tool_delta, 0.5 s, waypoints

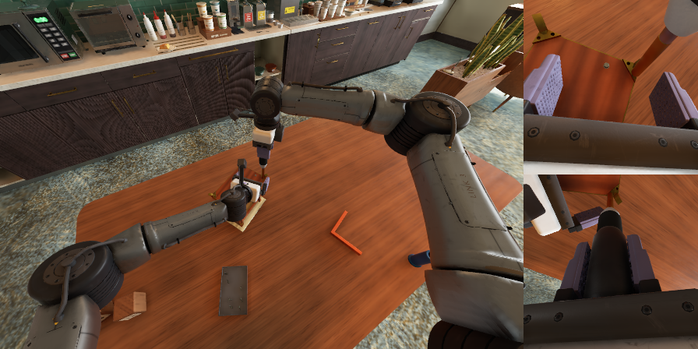R 12 402 390, -2 100 0, 28 0 96, 34. L -31 547 377, 29 45 84, 94 0 -33, 94. Base. Head -27 54. Camera 760, 0 81 59, 100 0 0

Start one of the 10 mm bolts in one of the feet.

R501502500500500500466 L500500500 B500500500 E500500
